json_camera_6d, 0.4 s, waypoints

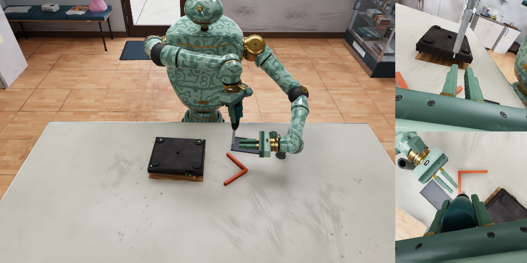R 154 -58 1107, 19 82 54, -66 51 -55, 37. L 194 55 1228, -97 1 26, 17 -73 66, 14. Base. Camera 991, 0 -74 -68
{"right": {"position": [0.154, -0.058, 1.107], "rotation": [0.728, 0.252, -0.637, -0.660, 0.509, -0.553], "gripper": 0.037}, "left": {"position": [0.194, 0.055, 1.228], "rotation": [-0.196, -0.680, -0.707, 0.171, -0.734, 0.658], "gripper": 0.014}, "base": [0.000, 0.000, 0.000]}

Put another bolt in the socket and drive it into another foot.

{"right": {"position": [0.094, -0.051, 1.100], "rotation": [0.728, 0.251, -0.638, -0.660, 0.509, -0.553], "gripper": 0.027}, "left": {"position": [0.204, 0.036, 1.278], "rotation": [-0.643, -0.391, -0.659, -0.034, -0.845, 0.534], "gripper": 0.017}, "base": [0.000, -0.001, 0.000]}
